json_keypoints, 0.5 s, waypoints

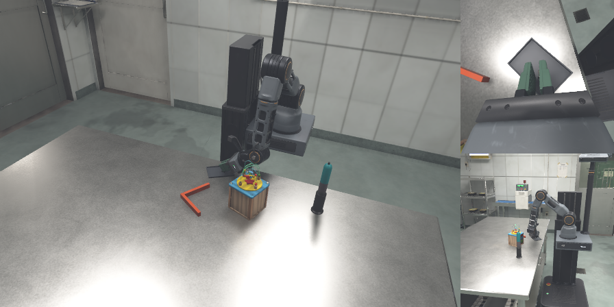R -127 -319 38, -80 10 -59, 12 99 0, 11. Base. Camera 270 -1441 872, -27 80 -54, 94 35 5
{"arm": {"points": [-31.0, -331.0, 109.4, -128.8, -334.5, 38.2, -124.9, -303.8, 38.1]}, "base": [0.0, 0.0, 0.000]}

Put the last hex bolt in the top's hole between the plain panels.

{"arm": {"points": [-32.9, -331.5, 95.5, -130.0, -329.6, 24.3, -127.5, -309.7, 24.3]}}
